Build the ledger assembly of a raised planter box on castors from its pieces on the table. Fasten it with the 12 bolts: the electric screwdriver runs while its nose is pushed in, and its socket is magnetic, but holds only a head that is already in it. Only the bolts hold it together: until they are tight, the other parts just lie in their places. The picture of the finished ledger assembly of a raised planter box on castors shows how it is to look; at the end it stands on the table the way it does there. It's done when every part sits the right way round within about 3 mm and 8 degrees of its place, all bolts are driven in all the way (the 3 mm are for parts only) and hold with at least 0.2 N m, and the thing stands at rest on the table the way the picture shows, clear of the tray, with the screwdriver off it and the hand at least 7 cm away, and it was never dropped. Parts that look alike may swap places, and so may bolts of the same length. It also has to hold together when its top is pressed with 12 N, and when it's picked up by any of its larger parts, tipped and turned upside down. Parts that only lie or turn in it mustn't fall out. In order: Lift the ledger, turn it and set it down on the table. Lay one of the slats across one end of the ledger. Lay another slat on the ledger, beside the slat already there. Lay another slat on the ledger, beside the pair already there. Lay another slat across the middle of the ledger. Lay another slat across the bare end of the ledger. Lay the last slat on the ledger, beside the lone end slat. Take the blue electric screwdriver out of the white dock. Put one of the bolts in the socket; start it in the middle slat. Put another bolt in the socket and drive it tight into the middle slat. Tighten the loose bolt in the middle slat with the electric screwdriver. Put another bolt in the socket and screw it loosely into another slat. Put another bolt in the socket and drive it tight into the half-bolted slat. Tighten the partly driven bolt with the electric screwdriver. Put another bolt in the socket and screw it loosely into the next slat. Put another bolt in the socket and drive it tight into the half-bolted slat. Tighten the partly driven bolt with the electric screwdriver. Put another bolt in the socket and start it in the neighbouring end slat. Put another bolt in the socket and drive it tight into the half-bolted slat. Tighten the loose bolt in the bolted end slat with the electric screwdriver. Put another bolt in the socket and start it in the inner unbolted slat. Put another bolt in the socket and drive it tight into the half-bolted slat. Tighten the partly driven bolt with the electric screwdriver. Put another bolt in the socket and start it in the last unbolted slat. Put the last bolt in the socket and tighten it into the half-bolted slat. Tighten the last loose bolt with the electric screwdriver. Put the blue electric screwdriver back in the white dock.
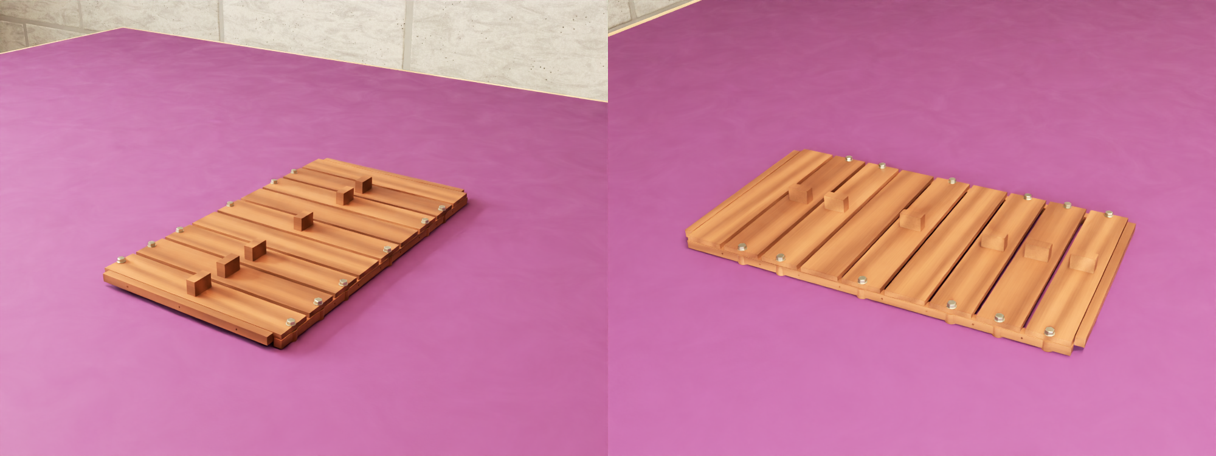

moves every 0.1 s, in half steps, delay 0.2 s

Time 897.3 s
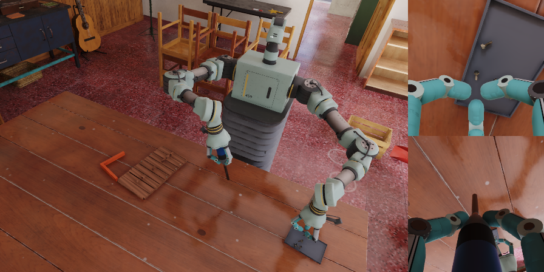C540 R537695447531595493594470515021t500481646i516508646m483508646e483646512 L622743399500600500523500403014t500515632i513493632m487493632e673672447

Rt498518490
Rt498518490
Rt498519490
Rt498519490
Rt498518490
Rt498518490m530486479
Rt498518490
Rt498518490
Rt498518490
Rt498518490
Rt498518490
Rt498518490
Rt498518490
Rt498518490
Rt498518490
Rt498518490
Rt498518490
Rt498518490
Rt498518490
Rt498518490
Rt498518490
Rt498518490
Rt498518490m530485479
Rt498518490
Rt498518490
Rt498518490 L502498502500490500500
Rt498518490 L506504501500468500500
Rt498518490 L512510498500442500500
Rt498518490 L515518495500420500500
Rt498518490 L515522495500426498500
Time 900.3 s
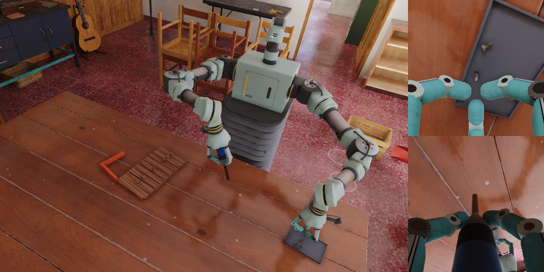C540 R536695447531595493594470515021t500481646i516508646m483508646e483646512 L622743399500600500529500404014t500515632i513493632m487493632e673673447

Rt498518490 L510524498500448498500
Rt498518490 L504522499
Rt498518490 L499516496498492500500
Rt498518490 L499510494
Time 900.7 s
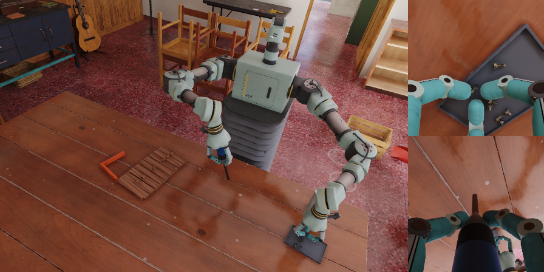C540 R537695447531595493594470515021t500481646i516508646m483508646e483646512 L625747397500600501565500424014t500515632i513492632m487493632e673676448

Rt498518490 L498504490
Rt498518490 L498504490
Rt498518490 L496502488
Rt498518490 L496502487i501500502
